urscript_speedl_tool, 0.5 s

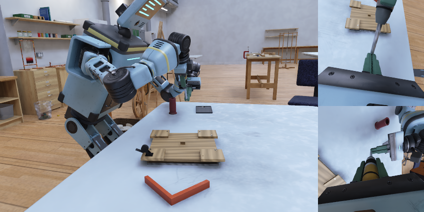R 109 162 1095, 14 84 52, 25 -54 80, 30. L 130 257 1166, -22 66 -72, -95 0 30, 2. Base. Camera 385, -1 24 97, 100 4 0

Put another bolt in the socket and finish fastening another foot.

speedl(in_tool([0.002, 0.000, -0.012, 0.01, 0.00, -0.01]), a=5) # right
rq_move(254) # right
speedl(in_tool([0.000, 0.000, 0.002, 0.01, 0.00, 0.00]), a=5) # left
rq_move(226) # left
set_base([0.000, 0.000, 0.000])
